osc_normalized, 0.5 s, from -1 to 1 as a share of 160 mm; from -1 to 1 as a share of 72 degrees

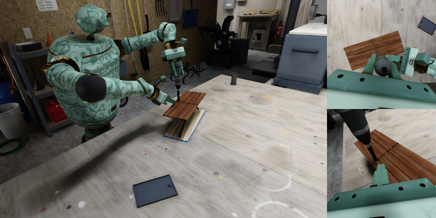R 522 11 148, 52 62 -58, 77 -64 1, 0. L 544 53 286, 31 -26 -91, -64 -77 0, 31. Base. Camera 782 -847 601, -30 82 -48, 95 31 -6

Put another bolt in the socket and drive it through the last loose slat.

[0.000, 0.000, 0.000, 0.000, 0.000, 0.000, 1.00, -0.003, 0.002, -0.025, 0.000, 0.000, 0.000, 1.00, 0.000, 0.000, 0.000]
